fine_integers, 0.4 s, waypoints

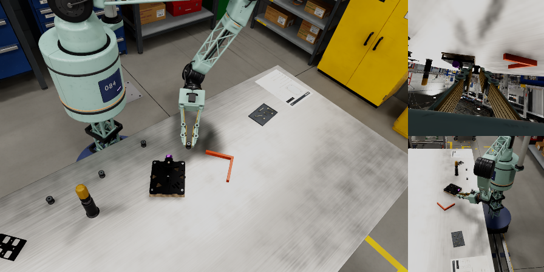R 520 31 76, 45 -81 -38, 87 49 0, 23. Base. Camera 876 -629 1011, -26 59 -76, 86 50 9
51954,3149,7564,10241,17438,-6883,2311,0,0,0

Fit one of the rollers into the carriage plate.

53907,-3434,9726,10860,17143,-7261,1035,-4,7,-5
